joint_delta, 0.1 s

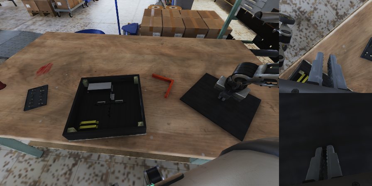R joints 61 95 -94 110 -123 58 95, 314 -535 788, 15 -32 -94, -91 -42 0, 8. L joints 118 69 -114 110 -80 89 -40, 399 330 971, -1 1 -100, 98 19 0, 10. Torso joints 379. Base. Head -20 50. Camera 113 -26 1247, 61 -21 -77, -33 -94 0

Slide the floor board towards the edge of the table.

R486525490564465505551493 B500500500
